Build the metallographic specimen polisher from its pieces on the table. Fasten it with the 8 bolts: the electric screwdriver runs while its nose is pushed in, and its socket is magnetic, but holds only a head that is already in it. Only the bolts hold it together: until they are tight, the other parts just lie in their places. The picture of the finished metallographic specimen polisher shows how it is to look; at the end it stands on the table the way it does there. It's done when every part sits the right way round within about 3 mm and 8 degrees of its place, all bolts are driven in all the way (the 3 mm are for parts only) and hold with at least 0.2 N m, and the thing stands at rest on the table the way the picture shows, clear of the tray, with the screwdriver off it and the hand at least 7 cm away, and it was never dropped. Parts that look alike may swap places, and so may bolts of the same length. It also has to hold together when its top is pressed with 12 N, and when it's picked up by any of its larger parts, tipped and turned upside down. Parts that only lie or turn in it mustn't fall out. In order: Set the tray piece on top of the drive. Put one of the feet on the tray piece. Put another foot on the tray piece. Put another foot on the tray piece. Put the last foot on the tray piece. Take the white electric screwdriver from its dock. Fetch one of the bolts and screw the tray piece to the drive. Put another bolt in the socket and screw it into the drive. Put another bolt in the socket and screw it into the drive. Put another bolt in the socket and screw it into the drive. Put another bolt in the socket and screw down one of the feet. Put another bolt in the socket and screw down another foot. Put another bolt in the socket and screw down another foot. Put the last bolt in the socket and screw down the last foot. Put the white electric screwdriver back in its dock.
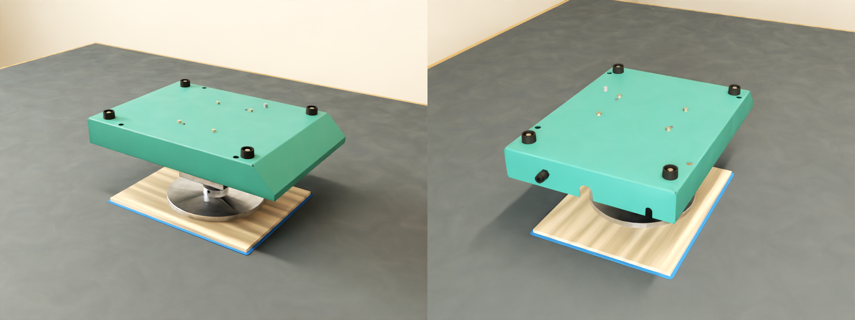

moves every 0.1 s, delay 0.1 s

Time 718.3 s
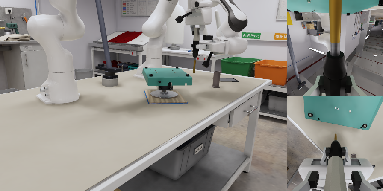C516 R565508550509600502472501596055e449438509 L562522549404499471529501404028e564442637

R500498500
R500490500
R500481500 L500499500
R499475500
R499475500
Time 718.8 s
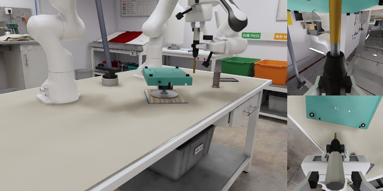C516 R565503550509600502472501596055e448437509 L562522549404499471529500404028e564442637

R499480500
R500488500
R501493499500500500500
R501496500
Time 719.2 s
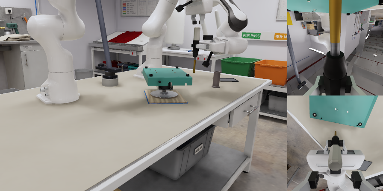C516 R565496550509600502472501596055e447435511 L562522549404499471529500404028e564442637

R501497500
hold
hold
hold
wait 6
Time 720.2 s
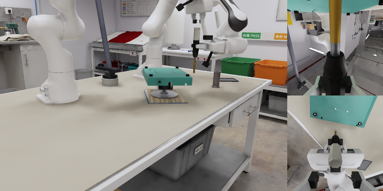C516 R565495550509600502472501596055e447435511 L562522549404499471529500404028e564442637

L504499501
L512500504
L521500509
L526499517500499500500
L529497525500497500500
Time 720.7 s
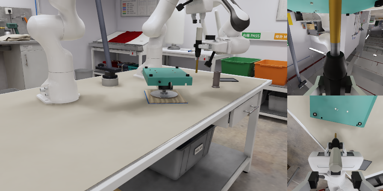C516 R565495550509600502472501596055e447435511 L565522550404500471529500404028e565442637

L531497533500496500500
L530497537500496500500
L530496539500495500500
L531496540500495500500
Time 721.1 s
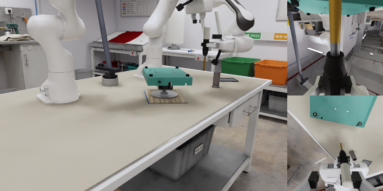C516 R565495550509600502472501596055e447435511 L579521563406500466534500406028e567441643

L531496540500495500500
L531496539500496500500
L531495539500496500500
L531496539500496500500
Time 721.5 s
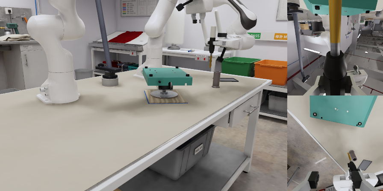C516 R565495550509600502472501596055e447435511 L592519580409500459541500409028e568440650

L531497539499495500500
L528499535499496500500
L521504527500497500500
L513510517500498501500
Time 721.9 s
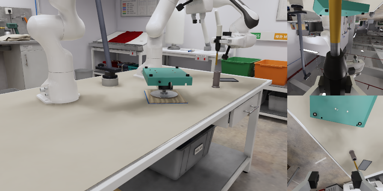C516 R565495550509600502472501596055e447435511 L604518597412500453547499412028e571441657

L505514508
L501517502500500500500
L500519500
L500522500
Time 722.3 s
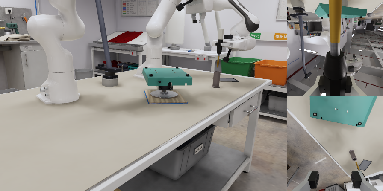C516 R565495550509600502472501596055e447435511 L608523601413499451549500413028e575444658

L500525500
L500526500
L500526500e511513494
L500526500
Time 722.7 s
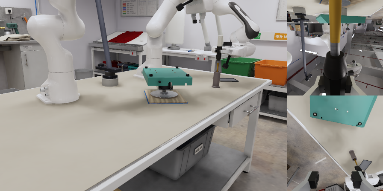C516 R565495550509600502472501596055e447435511 L608534601413500451549500413028e580449657

L500526500
L500524500
L500518500
L500512500
